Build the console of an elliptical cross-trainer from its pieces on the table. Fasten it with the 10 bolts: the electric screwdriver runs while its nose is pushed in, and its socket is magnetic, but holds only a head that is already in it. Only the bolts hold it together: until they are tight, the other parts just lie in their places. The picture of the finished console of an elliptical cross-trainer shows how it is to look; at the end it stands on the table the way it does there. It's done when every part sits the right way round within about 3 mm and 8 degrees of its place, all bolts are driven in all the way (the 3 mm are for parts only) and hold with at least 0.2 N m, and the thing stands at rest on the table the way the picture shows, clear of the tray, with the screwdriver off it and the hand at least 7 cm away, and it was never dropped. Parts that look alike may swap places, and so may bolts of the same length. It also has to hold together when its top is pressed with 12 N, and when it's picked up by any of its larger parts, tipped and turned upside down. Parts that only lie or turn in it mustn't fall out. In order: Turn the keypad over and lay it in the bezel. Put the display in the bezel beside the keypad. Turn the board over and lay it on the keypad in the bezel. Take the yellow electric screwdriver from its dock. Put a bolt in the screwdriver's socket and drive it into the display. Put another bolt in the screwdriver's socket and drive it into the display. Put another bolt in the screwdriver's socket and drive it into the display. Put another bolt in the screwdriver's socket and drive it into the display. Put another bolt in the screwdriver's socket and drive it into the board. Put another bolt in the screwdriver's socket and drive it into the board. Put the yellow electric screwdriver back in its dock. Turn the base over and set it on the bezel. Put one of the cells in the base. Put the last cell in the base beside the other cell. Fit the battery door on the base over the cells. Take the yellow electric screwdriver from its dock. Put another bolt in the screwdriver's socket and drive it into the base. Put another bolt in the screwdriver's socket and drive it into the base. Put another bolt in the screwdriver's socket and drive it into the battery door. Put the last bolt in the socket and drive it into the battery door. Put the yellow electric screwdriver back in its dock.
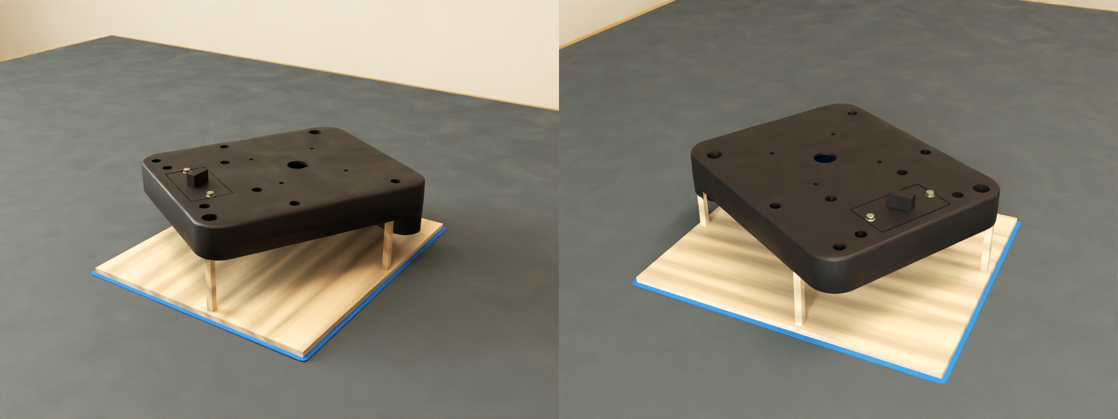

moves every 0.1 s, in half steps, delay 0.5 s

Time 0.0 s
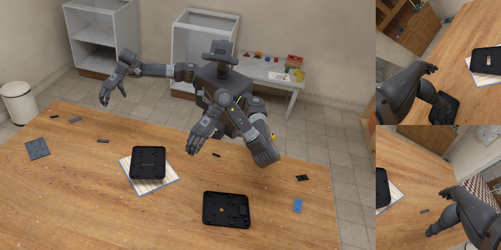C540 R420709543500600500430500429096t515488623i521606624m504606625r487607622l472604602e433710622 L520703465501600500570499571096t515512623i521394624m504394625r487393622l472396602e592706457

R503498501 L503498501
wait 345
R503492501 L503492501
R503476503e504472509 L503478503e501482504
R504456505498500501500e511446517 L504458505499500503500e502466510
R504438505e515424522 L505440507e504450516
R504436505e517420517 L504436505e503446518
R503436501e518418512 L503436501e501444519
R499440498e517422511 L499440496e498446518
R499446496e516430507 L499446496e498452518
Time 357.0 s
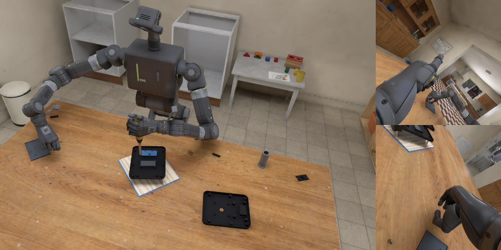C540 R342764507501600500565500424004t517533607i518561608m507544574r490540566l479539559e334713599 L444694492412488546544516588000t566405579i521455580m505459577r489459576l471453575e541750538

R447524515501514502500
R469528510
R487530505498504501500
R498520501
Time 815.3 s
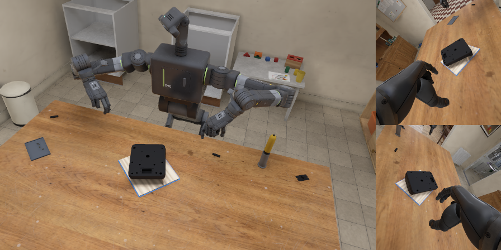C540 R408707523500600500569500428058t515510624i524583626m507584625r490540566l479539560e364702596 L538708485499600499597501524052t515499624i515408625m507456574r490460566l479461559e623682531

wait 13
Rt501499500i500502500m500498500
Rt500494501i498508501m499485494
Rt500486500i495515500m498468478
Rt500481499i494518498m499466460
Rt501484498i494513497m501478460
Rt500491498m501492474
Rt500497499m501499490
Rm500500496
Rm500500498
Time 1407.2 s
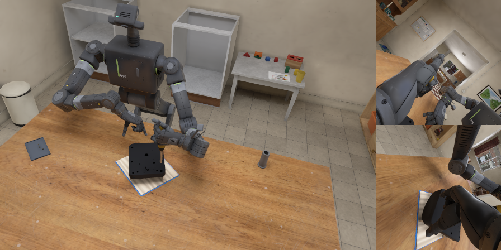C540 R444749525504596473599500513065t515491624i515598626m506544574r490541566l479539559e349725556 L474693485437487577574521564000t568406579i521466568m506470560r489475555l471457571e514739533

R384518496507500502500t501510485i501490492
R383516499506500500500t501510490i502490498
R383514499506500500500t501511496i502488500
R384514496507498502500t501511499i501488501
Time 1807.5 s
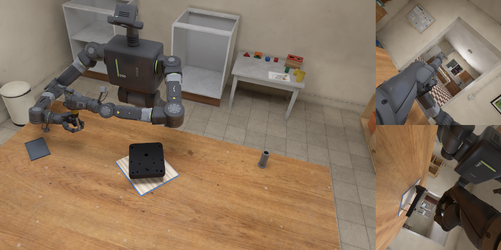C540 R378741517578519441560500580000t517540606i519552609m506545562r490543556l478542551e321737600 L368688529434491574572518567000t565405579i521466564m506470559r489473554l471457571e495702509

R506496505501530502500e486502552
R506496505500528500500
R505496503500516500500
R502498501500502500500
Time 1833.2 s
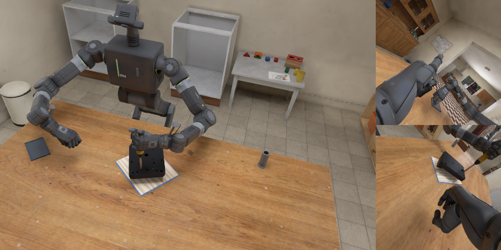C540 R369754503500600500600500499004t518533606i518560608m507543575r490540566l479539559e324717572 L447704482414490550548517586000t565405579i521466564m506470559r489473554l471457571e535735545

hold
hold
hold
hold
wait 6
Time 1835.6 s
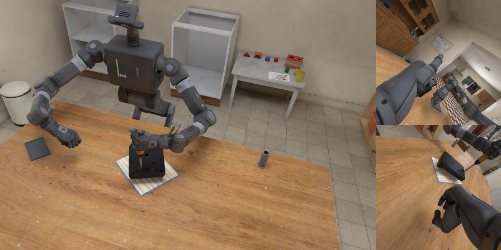C540 R369754503500600500600500499004t518533606i518560608m507543575r490540566l479539559e324717572 L447704482414490550548517586000t565405579i521466564m506470559r489473554l471457571e535735545

hold
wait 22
L499498502
L499500502
L499502502
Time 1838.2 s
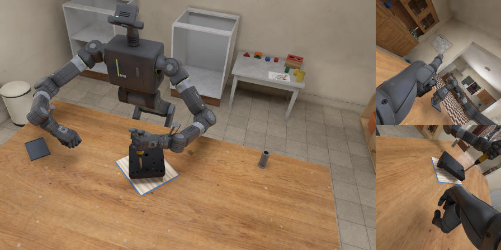C540 R369754503500600500600500499004t518533606i518560608m507543575r490540566l479539559e324717572 L447704482414490550548517586000t565405579i521466564m506470559r489473554l471457571e535735545

L499504502
L501504504
L501504504
L501502504
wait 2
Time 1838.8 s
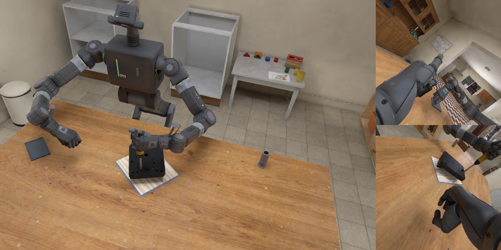C540 R369754503500600500600500499004t518533606i518560608m507543575r490540566l479539559e324717572 L447705481414490550548517586000t565405579i521466564m506470559r489473554l471457571e535735545

hold
hold
hold
hold
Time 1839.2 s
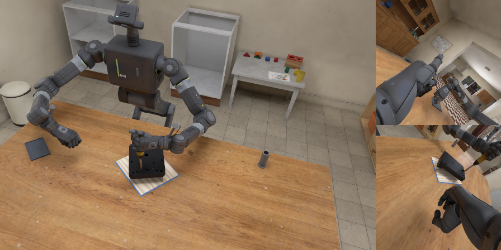C540 R369754503500600500600500499004t518533606i518560608m507543575r490540566l479539559e324717572 L447706482414490550548517586000t565405579i521466564m506470559r489473554l471457571e535736545

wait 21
L499500502
L499506502
L499510502
L499512502
L501512502
hold
hold
hold
hold
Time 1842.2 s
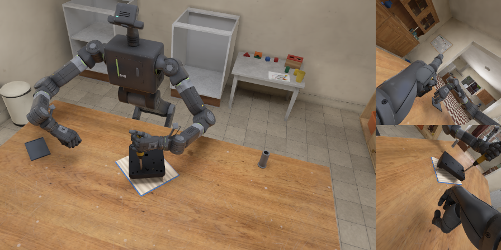C540 R369754503500600500600500499004t518533606i518560608m507543575r490540566l479539559e324717572 L447707482414491550548517586000t565405579i521466564m506470559r489473554l471457571e534736546

L500508500
hold
hold
hold
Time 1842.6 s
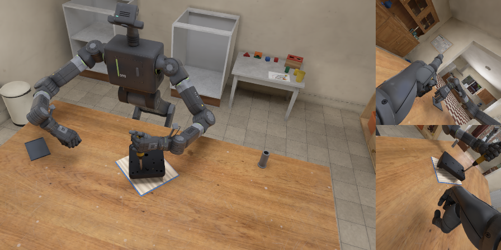C540 R369754503500600500600500499004t518533606i518560608m507543575r490540566l479539559e324717572 L447708482414491550548518586000t565405579i522466564m506470559r489473554l471457571e534736546

hold
L501508502
hold
hold
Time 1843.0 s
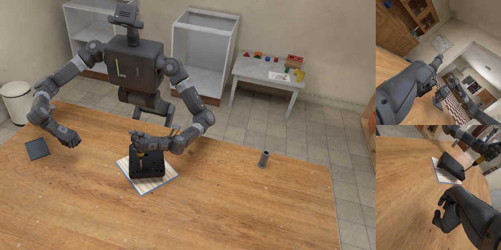C540 R369754503500600500600500499004t518533606i518560608m507543575r490540566l479539559e324717572 L447708482414491550548517586000t565405579i522466564m506470559r489473554l471457572e534736546

hold
hold
hold
hold
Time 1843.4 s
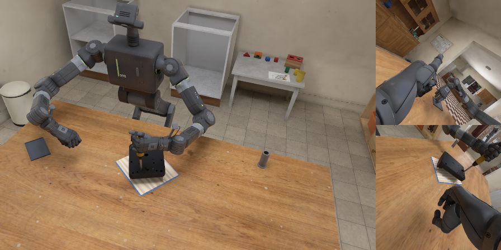C540 R369754503500600500600500499004t518533606i518560608m507543575r490540566l479539559e324717572 L447708482414491550548518586000t565405579i522466564m506470559r489473554l471457571e534736546

hold
hold
hold
hold
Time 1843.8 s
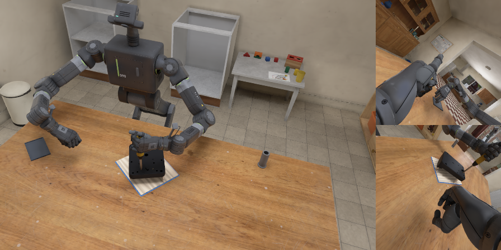C540 R369754503500600500600500499004t518533606i518560608m507543575r490540566l479539559e324717572 L447708482414492550548518586000t565405579i522466564m506470559r489473554l471457572e534736546

L502510499
hold
L500508500
L500508500
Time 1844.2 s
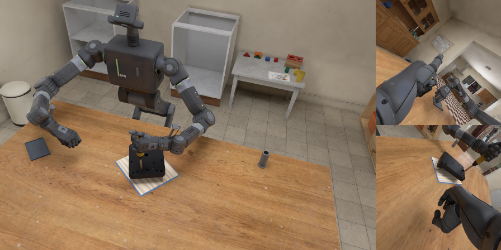C540 R369754503500600500600500499004t518533606i518560608m507543575r490540566l479539559e324717572 L447708482414492550548518586000t565405579i522466564m506470559r489473554l471457572e534736546

hold
hold
hold
hold
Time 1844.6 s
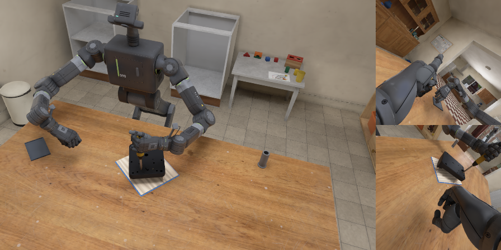C540 R369754503500600500600500499004t518533606i518560608m507543575r490540566l479539559e324717572 L447708482414492550548518586000t565405579i522466564m506470559r489473554l471457572e534736546

hold
hold
hold
hold
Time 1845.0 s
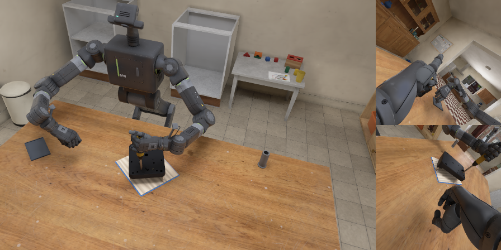C540 R369754503500600500600500499004t518533606i518560608m507543575r490540566l479539559e324717572 L447708482414492550548518586000t565405579i522466564m506470559r489473554l471457572e534736546

hold
hold
hold
hold
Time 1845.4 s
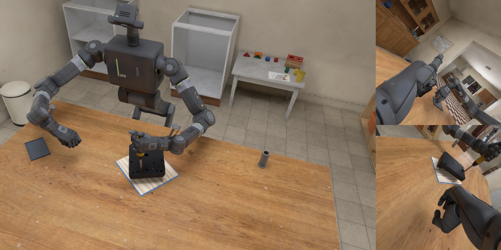C540 R369754503500600500600500499004t518533606i518560608m507543575r490540566l479539559e324717572 L447708482414492550548518586000t565405579i522466564m506470559r489473554l471457572e534736546

hold
hold
hold
hold
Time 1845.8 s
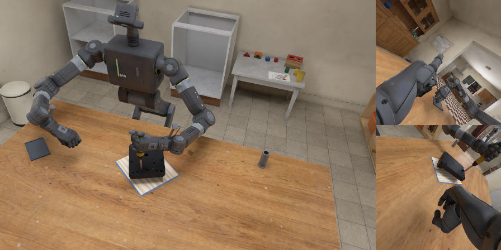C540 R369754503500600500600500499004t518533606i518560608m507543575r490540566l479539559e324717572 L447708482414492550548518586000t565405579i522466564m506470559r489473554l471457572e534736546

hold
hold
Le365604524
hold
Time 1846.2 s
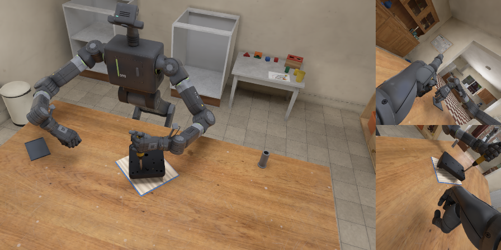C540 R369754503500600500600500499004t518533606i518560608m507543575r490540566l479539559e324717572 L447708482414492550548518586000t565405579i522466564m506470559r489473554l471457572e534736546

hold
hold
hold
hold
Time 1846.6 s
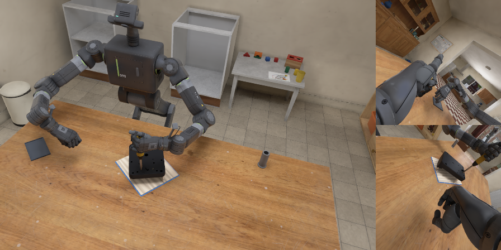C540 R369754503500600500600500499004t518533606i518560608m507543575r490540566l479539559e324717572 L447708482414492550549518586000t565405579i522466564m506470559r489473554l471457572e530740546

hold
L500508500r499498496
hold
hold
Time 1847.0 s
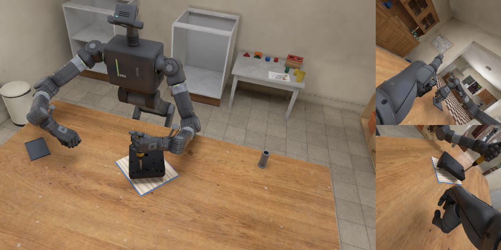C540 R369754503500600500600500499004t518533606i518560608m507543575r490540566l479539559e324717572 L446708482414492550548518586000t565405579i522466565m506470559r489474554l471457572e518749548

hold
L502508501
hold
hold
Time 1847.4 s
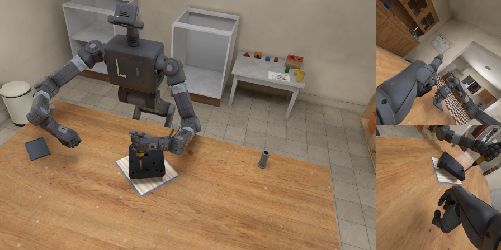C540 R369754503500600500600500499004t518533606i518560608m507543575r490540566l479539559e324717572 L447708482414491550548518586000t565405579i522466565m506470559r489474554l471457572e518749548

L500508500
hold
hold
hold
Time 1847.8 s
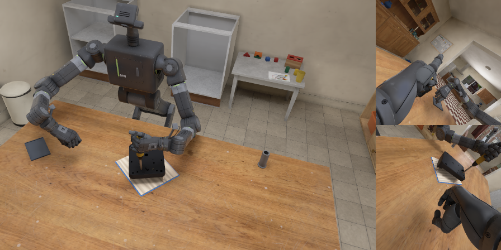C540 R369754503500600500600500499004t518533606i518560608m507543575r490540566l479539559e324717572 L447708482414492550548518586000t565405579i522466565m506470559r489474554l471457572e518749548

Le479512506
hold
hold
L501508502
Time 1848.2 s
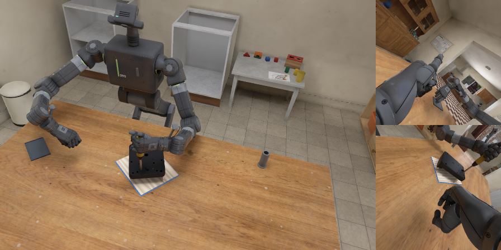C540 R369754503500600500600500499004t518533606i518560608m507543575r490540566l479539559e324717572 L447709482414492550548518586000t565405579i522466565m506470559r489474554l471457572e517749548

hold
hold
L500508500
hold
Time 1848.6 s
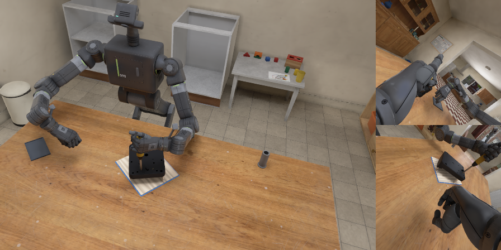C540 R369754503500600500600500499004t518533606i518560608m507543575r490540566l479539559e324717572 L447709482414491550548518586000t565405579i522466565m506470559r489474554l471457572e515750548

hold
hold
L502510499
hold
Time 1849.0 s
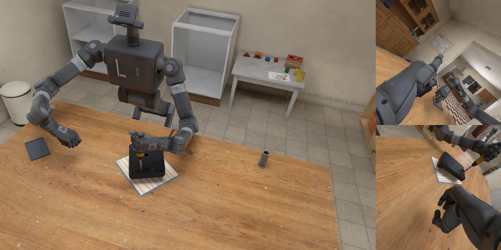C540 R369754503500600500600500499004t518533606i518560608m507543575r490540566l479539559e324717572 L447709482414492550548518586000t565405579i522466565m506470559r489474554l471457572e515750548

L501508502
hold
hold
L502508499
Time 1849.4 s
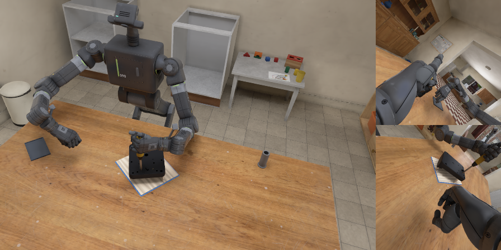C540 R369754503500600500600500499004t518533606i518560608m507543575r490540566l479539559e324717572 L446709482414492550548518586000t565405579i522466565m506470559r489474554l471457572e515750548

hold
hold
L500508500
hold
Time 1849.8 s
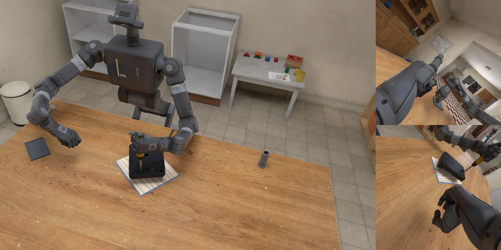C540 R369754503500600500600500499004t518533606i518560608m507543575r490540566l479539559e324717572 L446709482414492550548518586000t565405579i522466565m506470559r489474554l471457572e515750549

hold
L501508502
hold
hold
